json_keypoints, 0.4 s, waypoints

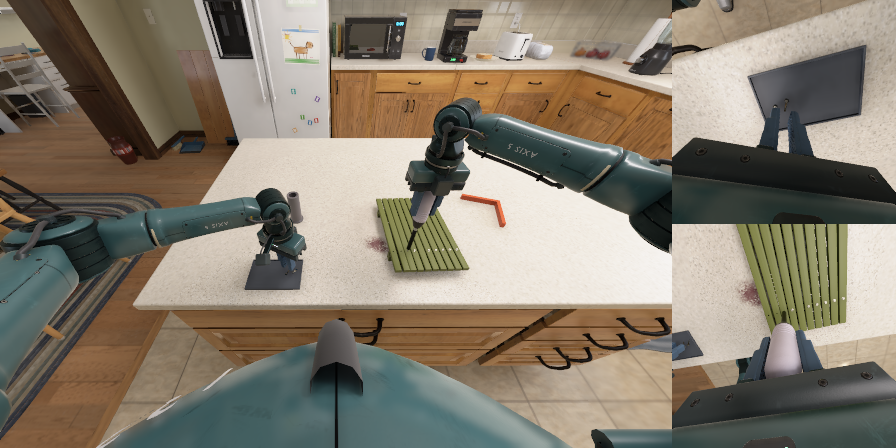R 516 -208 195, 1 1 -100, 4 -100 -1, 33. L 471 133 36, 0 0 -100, 45 89 0, 13. Base. Head 0 45. Camera 111 0 551, 71 0 -71, 0 -100 0
{"right": {"points": [514.4, -209.1, 315.2, 515.0, -181.7, 195.4, 517.0, -234.9, 195.0]}, "left": {"points": [470.2, 133.3, 156.2, 478.2, 147.8, 36.1, 463.2, 118.0, 36.2]}, "base": [0.0, 0.0, 0.000], "head": [0.001, 0.784]}

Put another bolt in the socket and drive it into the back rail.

{"right": {"points": [514.0, -209.0, 316.4, 515.5, -198.0, 196.5, 516.2, -218.3, 196.3]}, "left": {"points": [470.1, 133.4, 156.3, 478.1, 147.8, 36.3, 463.0, 118.0, 36.3]}, "base": [0.1, 0.0, 0.000], "head": [-0.001, 0.784]}
